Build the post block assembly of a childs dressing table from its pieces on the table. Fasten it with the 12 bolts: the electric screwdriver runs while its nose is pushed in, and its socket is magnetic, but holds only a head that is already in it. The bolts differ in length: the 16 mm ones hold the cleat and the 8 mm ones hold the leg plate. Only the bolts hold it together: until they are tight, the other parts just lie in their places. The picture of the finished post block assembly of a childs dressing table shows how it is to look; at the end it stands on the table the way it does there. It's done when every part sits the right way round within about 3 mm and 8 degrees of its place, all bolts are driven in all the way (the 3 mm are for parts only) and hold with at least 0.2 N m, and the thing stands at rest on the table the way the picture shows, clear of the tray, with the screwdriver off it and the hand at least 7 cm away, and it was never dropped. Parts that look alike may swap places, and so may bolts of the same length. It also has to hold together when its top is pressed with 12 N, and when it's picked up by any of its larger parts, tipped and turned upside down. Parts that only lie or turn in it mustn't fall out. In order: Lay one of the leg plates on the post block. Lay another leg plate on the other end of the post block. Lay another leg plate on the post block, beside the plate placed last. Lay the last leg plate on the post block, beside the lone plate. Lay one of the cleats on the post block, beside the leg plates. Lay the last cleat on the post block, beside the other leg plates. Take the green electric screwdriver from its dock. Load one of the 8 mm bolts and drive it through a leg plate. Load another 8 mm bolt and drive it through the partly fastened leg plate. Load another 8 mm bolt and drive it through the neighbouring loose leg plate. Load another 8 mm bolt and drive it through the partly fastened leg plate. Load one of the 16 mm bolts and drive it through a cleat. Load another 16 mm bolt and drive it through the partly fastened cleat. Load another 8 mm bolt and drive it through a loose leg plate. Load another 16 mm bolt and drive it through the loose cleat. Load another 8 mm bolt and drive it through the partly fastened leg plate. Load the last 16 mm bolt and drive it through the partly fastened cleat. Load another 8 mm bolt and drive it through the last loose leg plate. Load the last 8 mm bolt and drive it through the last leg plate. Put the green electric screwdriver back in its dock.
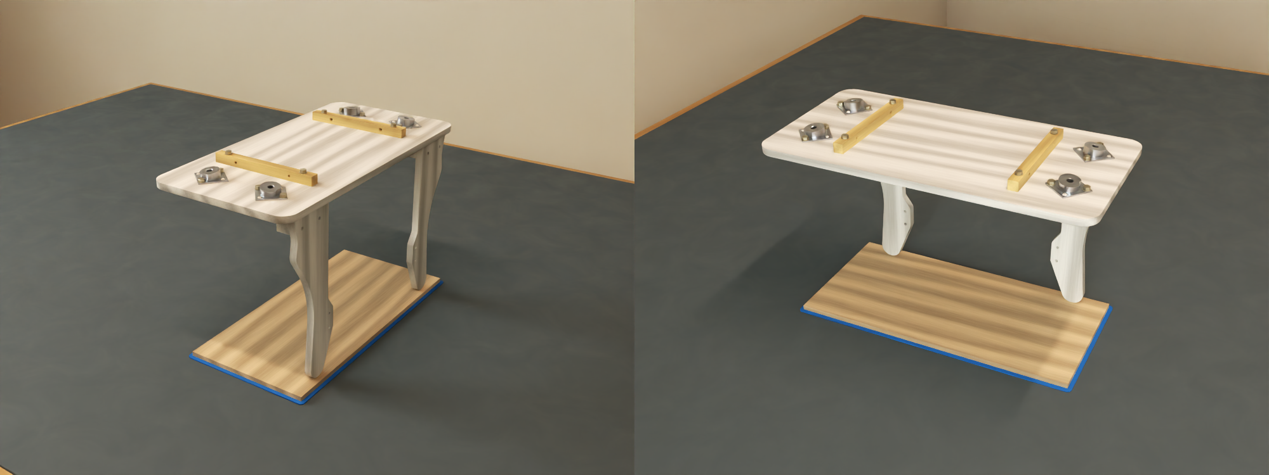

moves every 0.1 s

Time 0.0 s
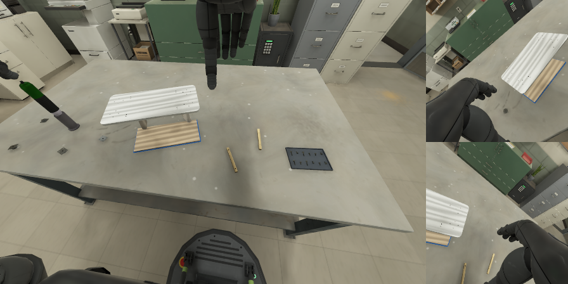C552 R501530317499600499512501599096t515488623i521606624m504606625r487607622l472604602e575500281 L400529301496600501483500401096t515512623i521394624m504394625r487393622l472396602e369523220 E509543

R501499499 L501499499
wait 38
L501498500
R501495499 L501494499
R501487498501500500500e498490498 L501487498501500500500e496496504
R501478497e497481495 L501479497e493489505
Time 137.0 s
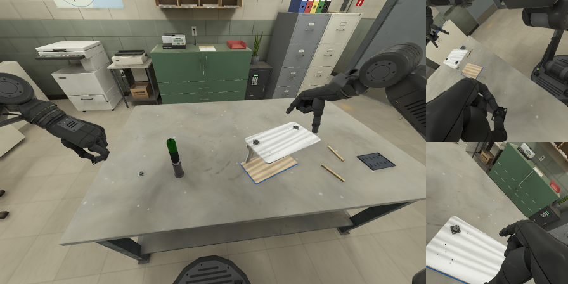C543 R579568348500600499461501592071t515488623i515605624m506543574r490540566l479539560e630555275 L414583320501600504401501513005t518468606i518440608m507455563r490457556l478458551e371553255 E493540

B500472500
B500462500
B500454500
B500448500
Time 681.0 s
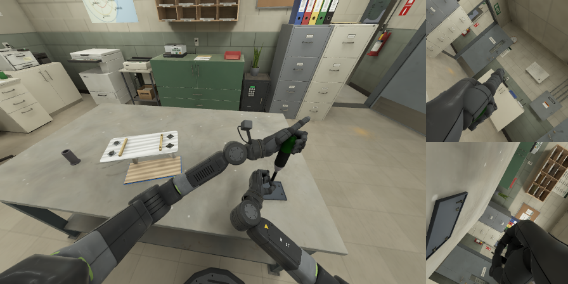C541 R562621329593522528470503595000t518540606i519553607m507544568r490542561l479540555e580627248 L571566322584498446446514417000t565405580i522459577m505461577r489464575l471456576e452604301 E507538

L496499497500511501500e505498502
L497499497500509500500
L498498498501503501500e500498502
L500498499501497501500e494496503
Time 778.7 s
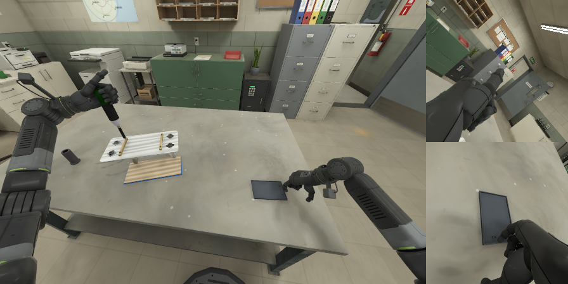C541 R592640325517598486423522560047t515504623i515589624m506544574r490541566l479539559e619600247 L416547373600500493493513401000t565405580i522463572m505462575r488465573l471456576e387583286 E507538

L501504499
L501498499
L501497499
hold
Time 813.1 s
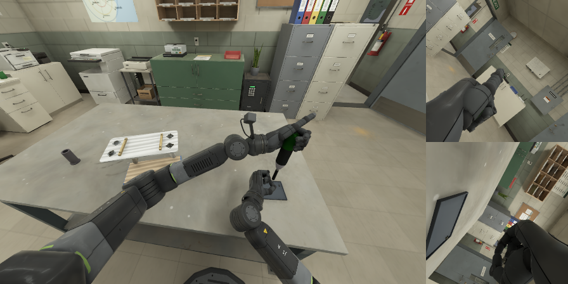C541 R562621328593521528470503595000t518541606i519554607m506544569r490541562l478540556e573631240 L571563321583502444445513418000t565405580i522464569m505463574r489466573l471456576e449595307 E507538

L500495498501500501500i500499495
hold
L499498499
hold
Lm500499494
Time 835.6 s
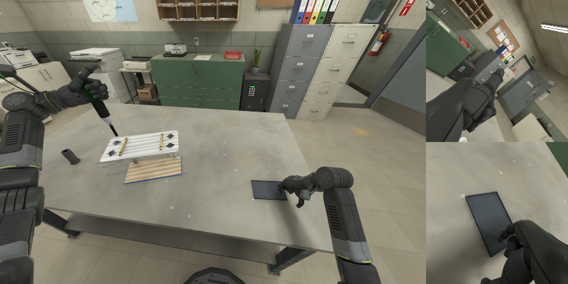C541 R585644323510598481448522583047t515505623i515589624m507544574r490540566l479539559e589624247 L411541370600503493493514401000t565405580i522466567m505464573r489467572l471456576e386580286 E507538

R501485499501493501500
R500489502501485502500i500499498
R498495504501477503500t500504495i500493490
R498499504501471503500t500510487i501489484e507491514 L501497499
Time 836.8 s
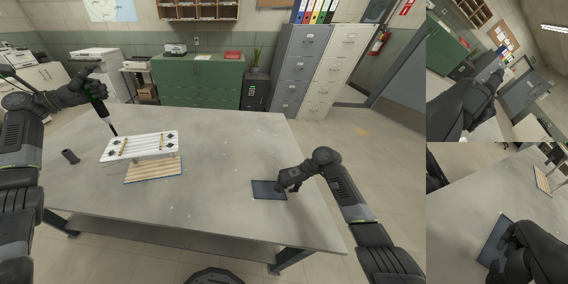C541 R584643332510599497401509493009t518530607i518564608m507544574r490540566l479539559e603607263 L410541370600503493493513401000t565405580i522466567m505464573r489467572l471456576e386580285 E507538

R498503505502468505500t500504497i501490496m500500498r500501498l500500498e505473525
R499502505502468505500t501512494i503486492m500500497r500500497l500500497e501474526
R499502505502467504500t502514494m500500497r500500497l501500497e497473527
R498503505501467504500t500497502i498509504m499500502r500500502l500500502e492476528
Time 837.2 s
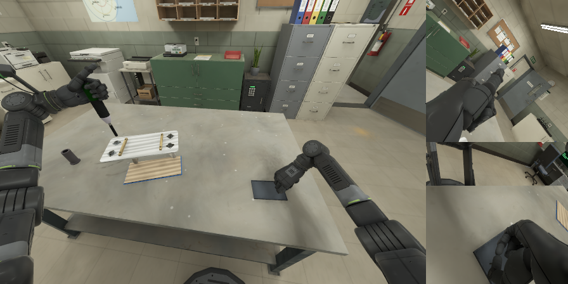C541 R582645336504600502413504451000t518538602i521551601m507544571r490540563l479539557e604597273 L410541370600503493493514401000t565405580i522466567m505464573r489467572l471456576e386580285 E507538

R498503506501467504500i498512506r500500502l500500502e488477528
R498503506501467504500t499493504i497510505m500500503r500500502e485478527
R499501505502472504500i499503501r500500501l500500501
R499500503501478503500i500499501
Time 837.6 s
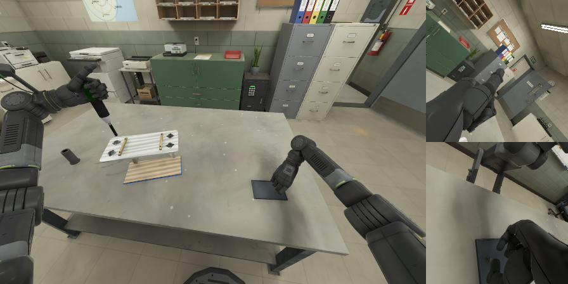C541 R580646340497600504441501419007t517531606i518563608m506544574r490540565l479539559e599588283 L410541370600503493493513401000t565405580i522466567m505464573r489467572l471456576e386579285 E507538

R500500501501486502500t500501500i500499500
Rt501506498i501494497m500500498r500500499l500500499
Rt501512495i502489494m500500497r500500497l500500497
Rt501513494i502488494m500500497l501500497
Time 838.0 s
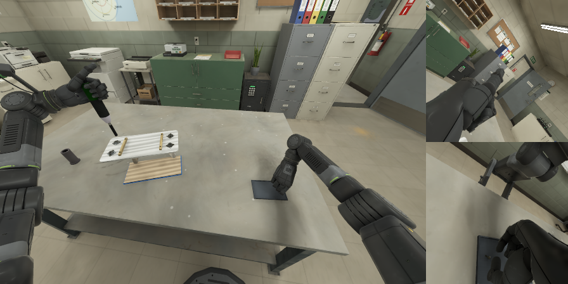C541 R580646341495600504452501413000t518537604i519556605m506544572r490540565l479539558e597587285 L410541369600503493493514401000t565405580i522466567m505464573r489467572l471456576e386580285 E507538

Rt501508496i501493497m500500497r500500497l501501497
Rt499493503i498507505m500500502r500500502l500500502
Rt499493504m500500502r500500502l500500502
hold
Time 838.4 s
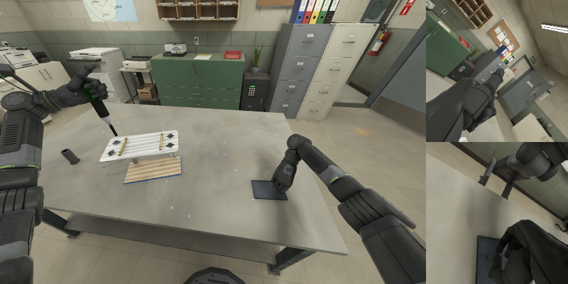C541 R580646341495600504451501413000t517537605i518558607m507544572r490540564l479539558e597587285 L410541370600503493493514401000t565405580i522466567m505464573r489467572l471456576e386580285 E507538

Rm500500502r500500502l500500502
Ri500501500
Rl500500501
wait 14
R501501498500502500500
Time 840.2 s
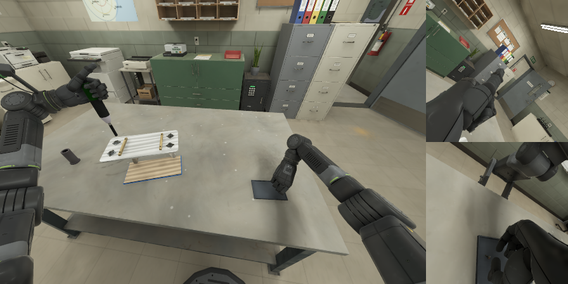C541 R579646341495600504451501413003t517534607i518560608m507544574r490540566l479539560e597587285 L410541370600503493493514401000t565405580i522466567m505464573r489467572l471456576e386580285 E507538

R502504498500504500500
R503508497500507500500
R504511496500509500500
R504512496500508500500
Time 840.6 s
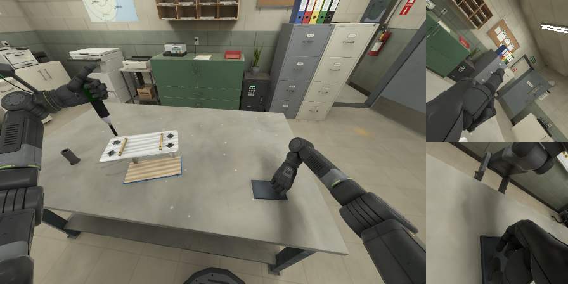C541 R581650340496600504443501418003t517534607i518560608m507544574r490540566l479539560e598589284 L410541370600503493493514401000t565405580i522466567m505464573r489467572l471456576e386580285 E507538

R503510497
R501507498
R500504499
R501501499
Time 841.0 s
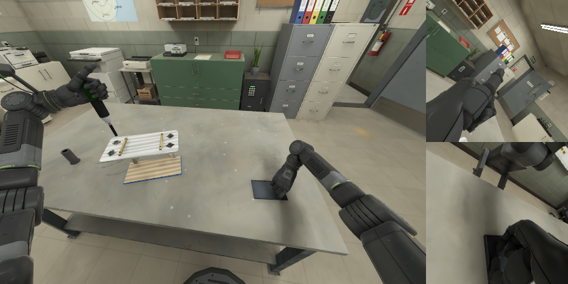C541 R581652340496600504441501419002t517534607i518560607m507544574r490540566l479539560e597591283 L410541370600503493493514401000t565405580i522466567m505464573r489467572l471456576e386580285 E507538

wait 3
Rt501499500
hold
Rt500501499i500499500
R501501499t500504498i500497499m500500498r500501498l500500499
Rt500505498i500496498m500500497r500500497l500500497
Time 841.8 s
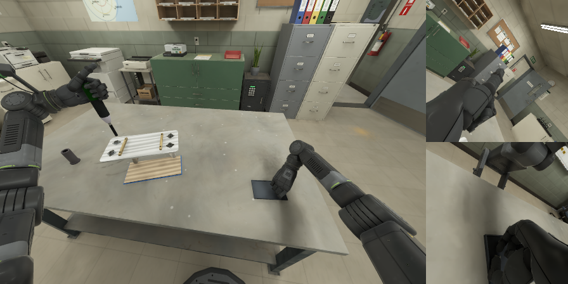C541 R581652340496600504441501419000t518536605i518559607m507544573r490540565l479539559e597590283 L410541370600503493493514401000t565405580i522466567m505464573r489467572l471456576e386580285 E507538

Rm500500497l501500497
R501497499m500500497r500500497
R501498499i500499500m500500497r500500497l501501498
R501502499t500501500i500499500m500500497l500500498
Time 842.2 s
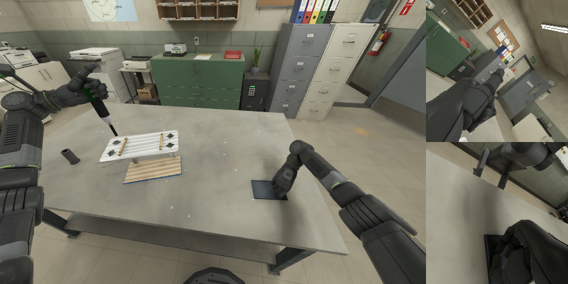C541 R581652340496600504441501419000t518539604i519556606m507544569r491540562l479539556e597590283 L410541370600503493493514401000t565405580i522466567m505464573r489467572l471456576e386580285 E507538

R500504499t500497502i500502502m499501503r500500502l500500502
R500503499t500498502i500502502m499500506r499500505l500499504
Rt500501500i500500501m500500504r499500503l500500503
R501502498t500503499i500498500m500500497r500501498l500501498
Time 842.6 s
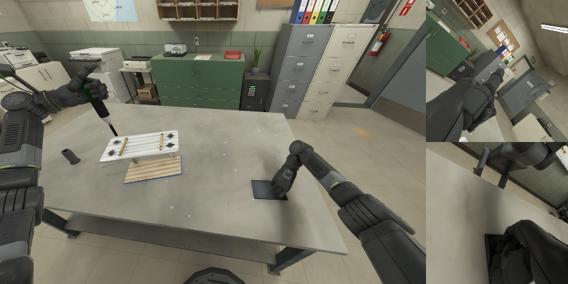C541 R581653340496600504441501419000t518539605i519556605m506544573r490540565l479539559e597590284 L410541370600503493493514401000t565405580i522466567m505464573r489467572l471456576e386580286 E507538

R501501498m500500497r500500497l501500497
Ri500498501m500500497r500500497l501500497
Rm500500497r500500497l500500498
Rl500500498
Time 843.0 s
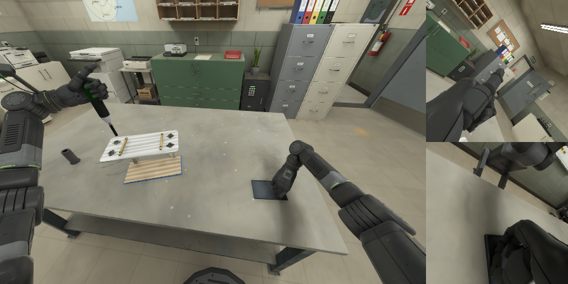C541 R581653340496600504441501419000t518540605i519554605m506544568r490540561l479540555e597591283 L410541370600503493493514401000t565405580i522466567m505464573r489467572l471456576e386580285 E507538

R501501499t500502499i500498500m500500497r500501497l500500498
Rt500503499m500500497l500501498
Rm500500497r500501497l500501498
Rm500500497
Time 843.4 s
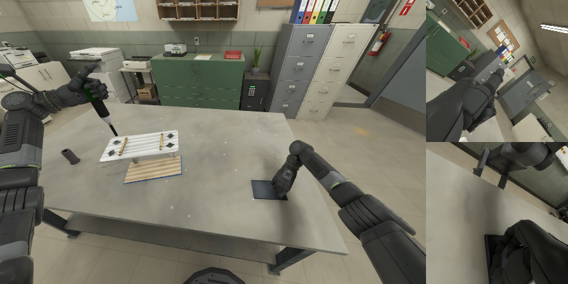C541 R581653340496600504441501419000t518540605i519554606m506544564r490541557l479541552e597591283 L410541370600503493493514401000t565405580i522466567m505464573r489467572l471456576e386580285 E507538

Rm500501498r500501498l500501499
Rl500501499
Rr499501499
Rr499501499
Re489513498
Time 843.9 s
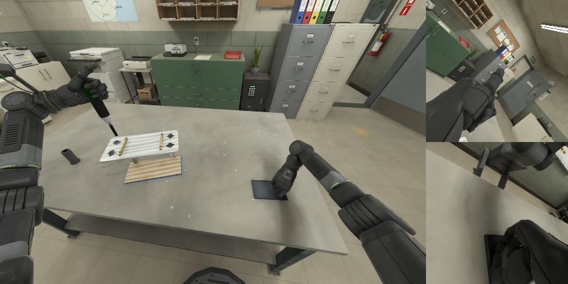C541 R581653340496600504441501419000t518540605i519554606m506545563r490542556l478542551e597591283 L410541370600503493493514401000t565405580i522466567m505464573r489467572l471456576e386580286 E507538

R501500499t501504498i501497499r500501500
Ri501496499
hold
hold
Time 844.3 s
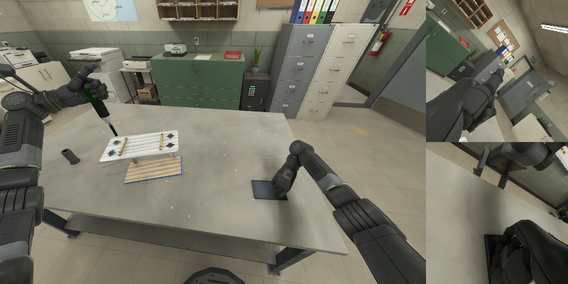C541 R581652340496600504441501419000t518540605i520554606m506545563r490543556l478542551e595594283 L410541370600503493493514401000t565405580i522466567m505464573r489467572l471456576e386580285 E507538

Rt500505498
hold
R501500499
Ri500496498
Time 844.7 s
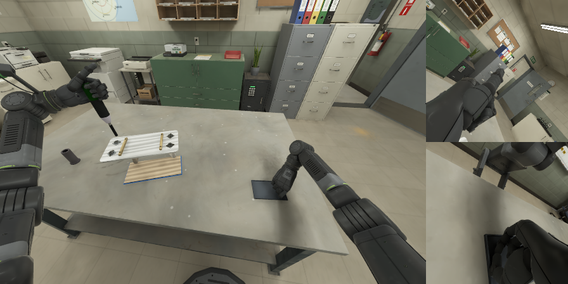C541 R581652340496600504441501419000t518541605i520554606m506545563r490543556l478542551e595594283 L410541370600503493493514401000t565405580i522466567m505464573r489467572l471456576e386580285 E507538

hold
hold
hold
Re496504500
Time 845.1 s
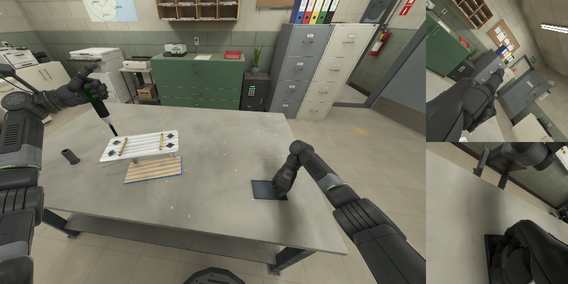C541 R581652340496600504441501419000t518541606i519554606m506545563r490543556l478542551e595594283 L410541370600503493493514401000t565405580i522466567m505464573r489467572l471456576e386580285 E507538

hold
R500499499t500503499i500497499
R500498499t500502499i500498499
R500496499m500500501r500500501l500500501e504495500
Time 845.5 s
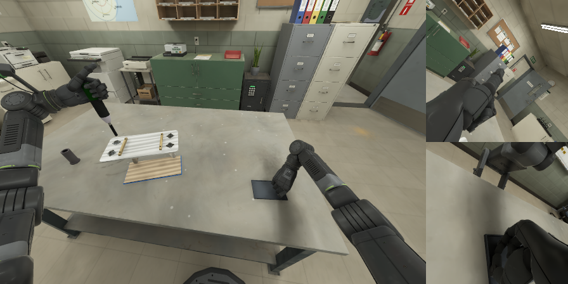C541 R581652340496600504441501419000t518540606i519554607m506545563r490543556l478542551e594595282 L410541370600503493493513401000t565405580i522466567m505464573r489467572l471456576e386579285 E507538

R501495499t500501499i500499499m500500502r500499502
R501496499m500499503r500499502l501499502
Rm500499503r500499502l501499502
Rt500501500i500499500l501499502
Rm500500502r500500502
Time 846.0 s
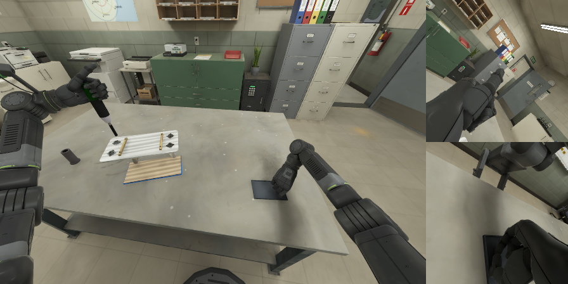C541 R581651340496600504441501419000t518540606i519554607m506544566r490542559l479540554e595593282 L410541370600503493493514401000t565405580i522466567m505464573r489467572l471456576e386580285 E507538

Rl500500501
Rt500502499m500500502r500500501l500500501
R501501499t501504498i501496499m500501500
R501503499t501505497i501495498m500501498r500500498l500501498
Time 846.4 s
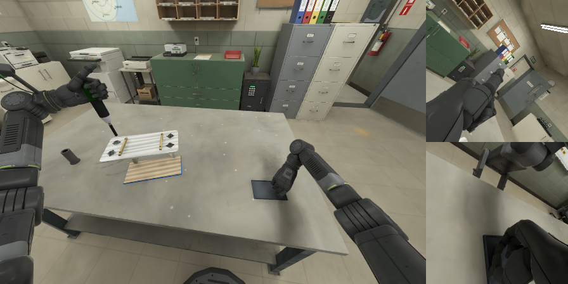C541 R581651340496600504441501419000t518541606i519554607m506544568r490542560l478540555e595593282 L410541370600503493493514401000t565405580i522466567m505464573r489467572l471456576e386580285 E507538

R501503499m500500497
R501502499t501506497i501495497m500500497r500501497
Rl500501498
Rt500506497m500501498r500501498
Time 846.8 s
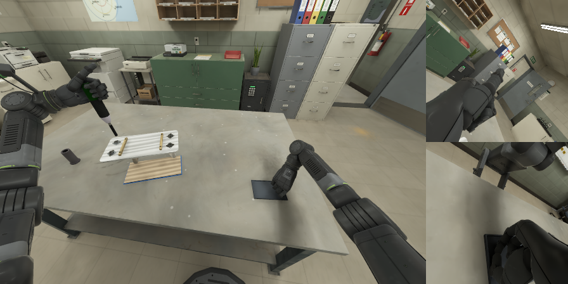C541 R581652340496600504441501419000t518541606i520554607m506544564r490543557l478542552e595593283 L410541370600503493493514401000t565405580i522466567m505464573r489467572l471456576e386580285 E507538

R501501498
hold
hold
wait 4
Rt500505498e495504500
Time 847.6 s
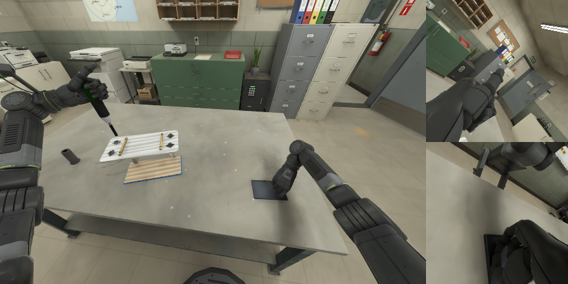C541 R581652340496600504441501419000t518541606i520554607m506545563r490543556l478542551e595594283 L410541370600503493493514401000t565405580i522466567m505464573r489467572l471456576e386580285 E507538

Rt500504498i500496498
R500500498t500503499i500497499
R500498499i500498499m500500501e503497500
R500497499t500502499m500499502r500499501l501499501
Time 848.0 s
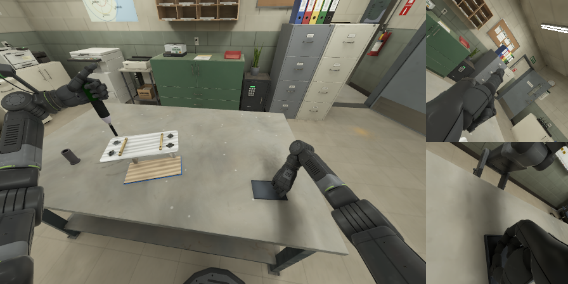C541 R581652340496600504441501419000t518541606i519554608m506545563r490543556l478542551e594594282 L410541370600503493493514401000t565405580i522466567m505464573r489467572l471456576e386580285 E507538

R501497499r500499502l501499502
Rm500499502r500499502
Ri500498499m500500502r500500502l500499502
Rt500501499m500500502
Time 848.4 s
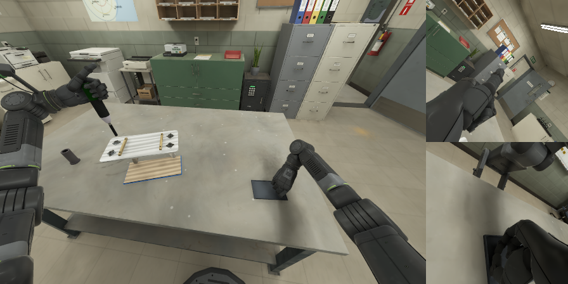C541 R581652340496600504441501419000t518541606i519554608m506544566r490542559l479541553e595594282 L410541370600503493493514401000t565405580i522466567m505464573r489467572l471456576e386580285 E507538

Rm500500502r500500502
Rm500500502l501500501
Ri500499499r500499501
hold
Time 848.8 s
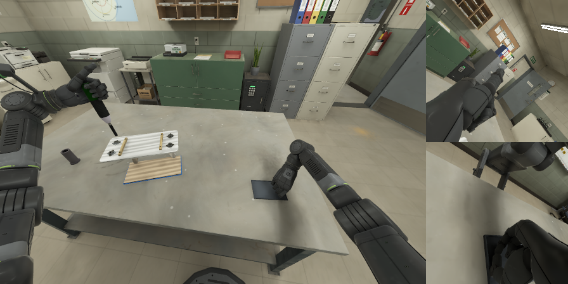C541 R581652340496600504441501419000t518540606i519554608m506544568r490542561l479540555e595594282 L410541370600503493493514401000t565405580i522466567m505464573r489467572l471456576e386580285 E507538

Rm500500501l500500501
hold
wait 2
Rt500501500
hold
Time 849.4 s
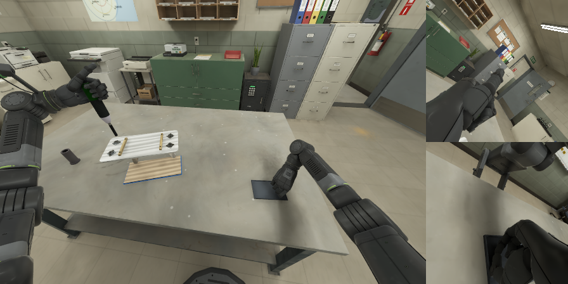C541 R581652340496600504441501419000t518541606i519554607m506544569r490541561l479540555e595594282 L410541370600503493493514401000t565405580i522466567m505464573r489467572l471456576e386580285 E507538

Rr500500501
hold
hold
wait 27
R501498499i500498499 L502497498
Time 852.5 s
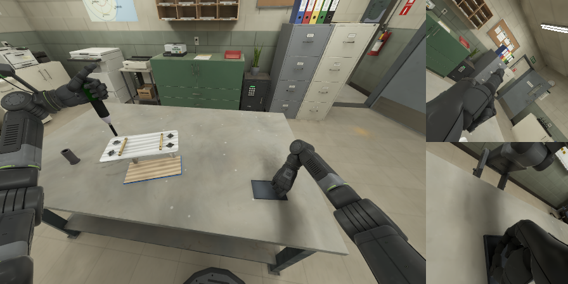C541 R581652340496600504441501419000t518541606i519554607m506544569r490541562l479540556e595594282 L410541370600503493493514401000t565405580i522466567m505464573r489467572l471456576e386580285 E507538

R500495499e503495501 L508496497
R500492499 L516495495500501501500
R501487499501503501500e510493498 L531495491500502501500
R500482498502505501500e516493493 L545496488500503501500
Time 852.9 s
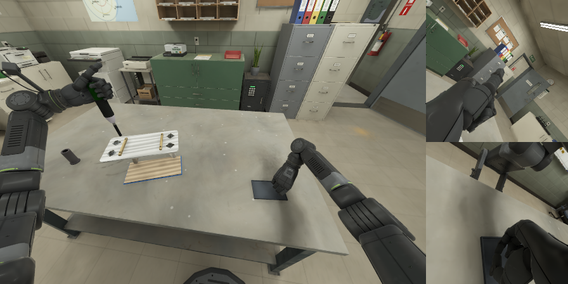C541 R581648340496600505439501420000t518541606i519554607m506544569r490541562l479540556e597592282 L418540368600503491491513401000t565405580i522466567m505464573r489467572l471456576e386582284 E507538

R498481497505511502500 L555497485500503501500
R496482496507516503500e526502477 L559497484501503501500e503515493
R495484495509522504500 L560498485501503501500
R494485495510524505500 L559498486500503501500
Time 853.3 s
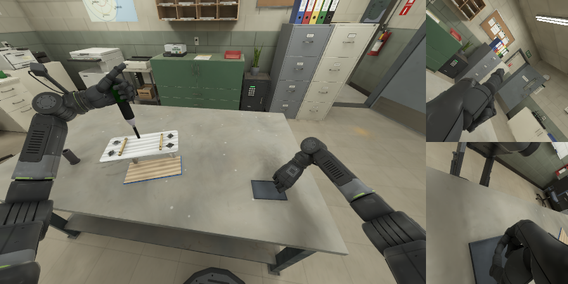C541 R579641339495599516423506437000t518541606i519554607m506544569r490541562l479540556e607592274 L441540362599503487487514402000t565405580i522466567m505464573r489467572l471456576e387588282 E507538

R493487494511525505500 L560498486500503501500
R493486494511525505500 L560498486500503501500
R493486494511526505500e517512462 L561498485500503501500e510505508
R493486495511526505500 L560498485500503501500
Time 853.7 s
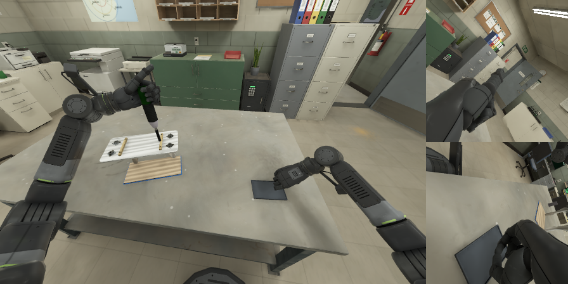C541 R577636336498595532405508468000t518541606i519554607m506544569r490541562l479540556e615597259 L464540357598503483482513402000t565405580i522466567m505464573r489467572l471456576e391591284 E507538

R493487495511525505500 L560498485500503501500
R493487495511525504500 L558498486501503501500e514500515
R492487495512525503500 L559498485501503501500
R491488496512524502500 L559499485500503501500
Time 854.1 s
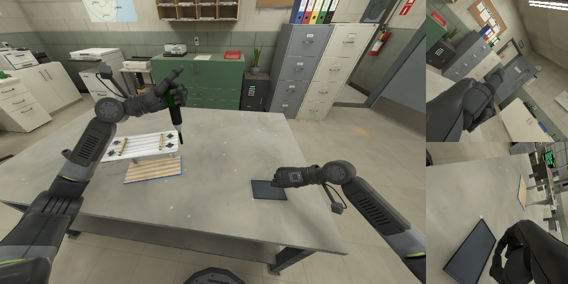C541 R574631334507589546400506503000t518541606i519554607m507544569r490541562l479540556e620599246 L487540352598503478478514403000t565405580i522466567m505464573r489467572l471456576e397592290 E507538

R491490496513523499500 L559499485500503501500
R491492496513522495500 L558499485500503501500
R490493496514521491500 L557499485500503501500
R489494496514521489500e481526492 L558499485501503501500
